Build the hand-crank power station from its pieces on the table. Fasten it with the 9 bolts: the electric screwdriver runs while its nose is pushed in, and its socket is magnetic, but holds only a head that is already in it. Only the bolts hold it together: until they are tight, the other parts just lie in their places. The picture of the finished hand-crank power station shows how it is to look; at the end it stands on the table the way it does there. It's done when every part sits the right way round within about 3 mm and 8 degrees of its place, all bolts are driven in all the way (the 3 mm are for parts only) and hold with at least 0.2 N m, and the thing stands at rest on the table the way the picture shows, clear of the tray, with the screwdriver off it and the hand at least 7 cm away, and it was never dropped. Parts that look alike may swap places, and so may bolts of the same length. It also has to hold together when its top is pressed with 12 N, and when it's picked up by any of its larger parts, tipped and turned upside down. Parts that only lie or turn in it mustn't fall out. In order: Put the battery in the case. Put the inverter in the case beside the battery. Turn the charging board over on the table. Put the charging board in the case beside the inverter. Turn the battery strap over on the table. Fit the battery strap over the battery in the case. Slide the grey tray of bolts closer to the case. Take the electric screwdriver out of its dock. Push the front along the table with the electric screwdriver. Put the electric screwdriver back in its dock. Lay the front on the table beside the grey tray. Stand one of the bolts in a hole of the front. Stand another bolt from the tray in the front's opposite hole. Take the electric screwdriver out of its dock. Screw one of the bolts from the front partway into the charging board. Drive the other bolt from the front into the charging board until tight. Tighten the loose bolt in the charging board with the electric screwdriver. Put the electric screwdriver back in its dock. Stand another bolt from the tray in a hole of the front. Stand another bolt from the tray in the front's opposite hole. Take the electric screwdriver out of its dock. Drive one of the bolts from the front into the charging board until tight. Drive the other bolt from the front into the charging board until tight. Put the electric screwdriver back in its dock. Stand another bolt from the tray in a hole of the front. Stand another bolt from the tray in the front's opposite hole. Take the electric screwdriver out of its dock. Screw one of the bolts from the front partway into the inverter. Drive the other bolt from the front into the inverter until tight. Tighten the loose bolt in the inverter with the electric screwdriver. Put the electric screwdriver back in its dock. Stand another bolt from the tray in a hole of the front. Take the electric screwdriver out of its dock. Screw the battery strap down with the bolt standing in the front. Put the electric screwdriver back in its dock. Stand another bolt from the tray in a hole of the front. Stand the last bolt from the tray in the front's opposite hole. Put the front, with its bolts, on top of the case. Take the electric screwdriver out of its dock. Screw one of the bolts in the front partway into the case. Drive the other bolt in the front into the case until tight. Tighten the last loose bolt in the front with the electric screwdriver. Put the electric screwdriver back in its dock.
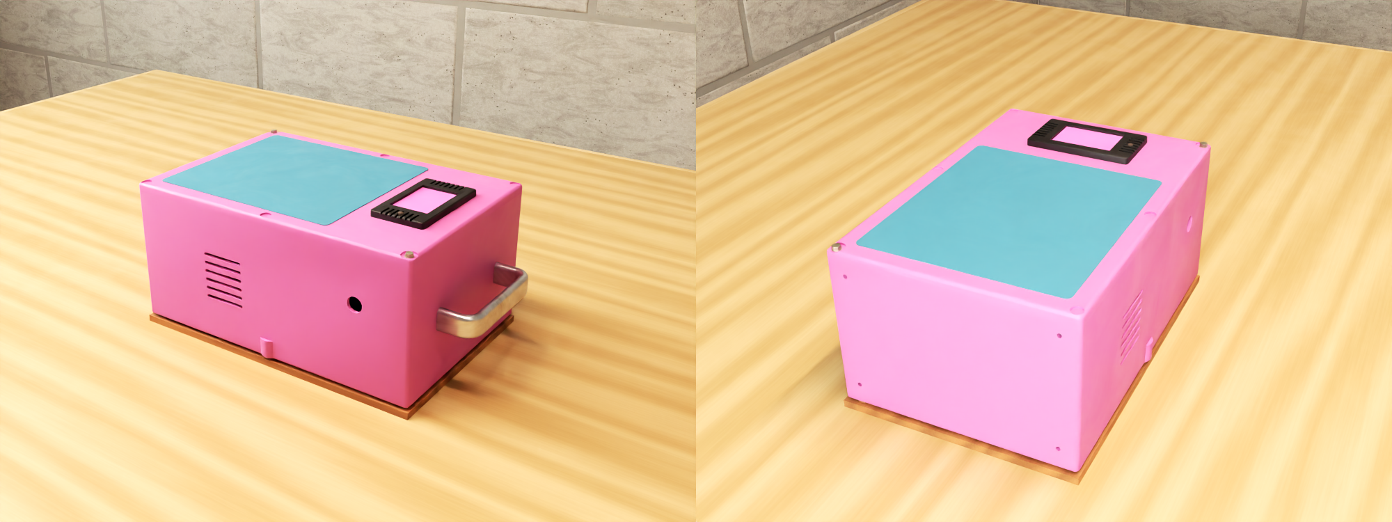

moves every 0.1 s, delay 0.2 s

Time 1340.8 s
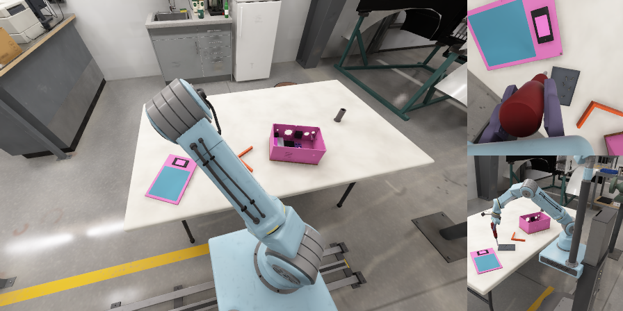C551 R441646385470595507523500597034e472553314

R456503470500486503500
R456503471500486503500
R455504470500486503500
R455504469501487504500
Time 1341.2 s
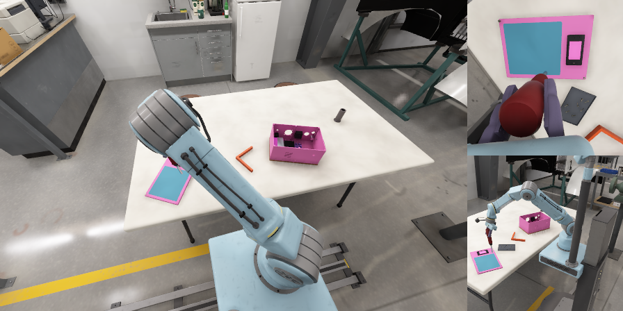C551 R421648372466594501502500600034e467555309

R455506469501487504500
R457506470501487504500
R460506472501487503500
R467506476501490503500
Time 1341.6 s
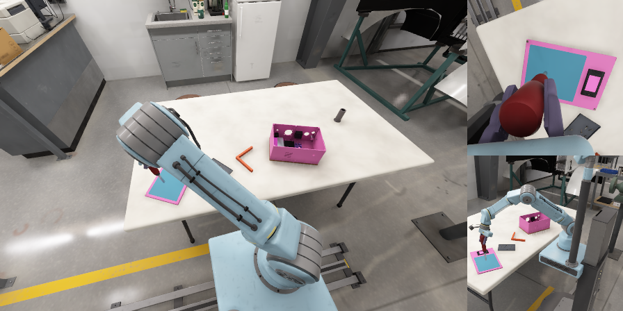C551 R402650359462592495482498598034e461560306

R477508483500493502500
R487508491500496501500
R495504497
R499501499500500501500
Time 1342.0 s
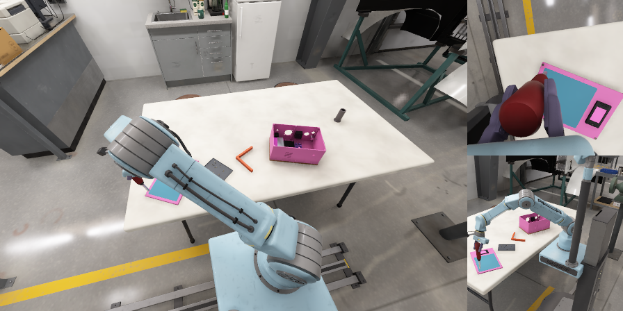C551 R389654350459591490469496595034e457565304

R501499500
hold
hold
hold
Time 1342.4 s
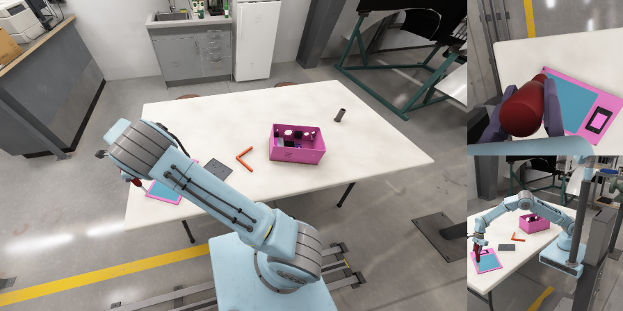C551 R388655350459590490469496595034e457565304

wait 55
R499500499
R497501497
R495502497
R495502497
R496503498
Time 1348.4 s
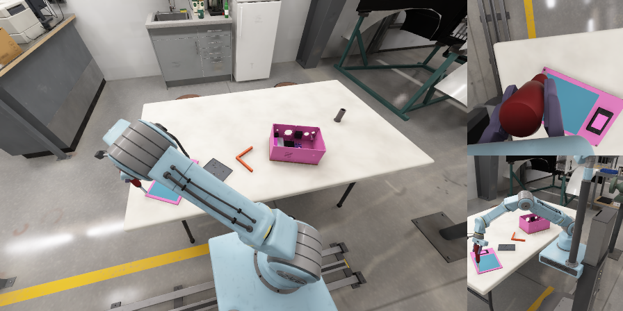C551 R387656349459591490469496595034e456566304

R497503499
R499503500
hold
R502501500
